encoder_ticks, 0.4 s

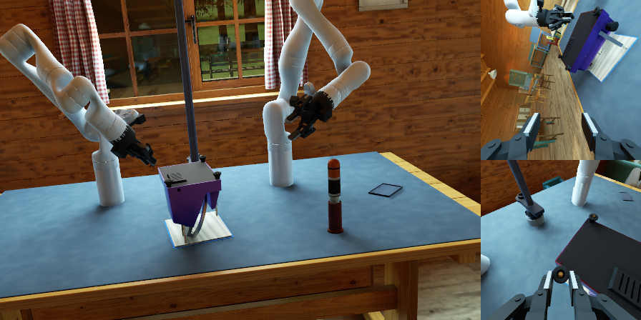R joints -31 41 -59 100 -5 72 113, 353 -144 233, -46 47 -75, 70 72 2, 23. L joints -44 20 -1 125 -67 78 38, 442 306 306, 47 -80 -39, -44 17 -88, 60. Camera 1786 22 599, -96 8 -27, 11 99 -8
1693,2517,1376,3188,1996,2862,3335,23,1550,2273,2042,3471,1291,2938,2479,60

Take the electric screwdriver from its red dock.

1693,2517,1376,3187,1996,2862,3335,0,1546,2268,2101,3498,1272,2880,2221,60
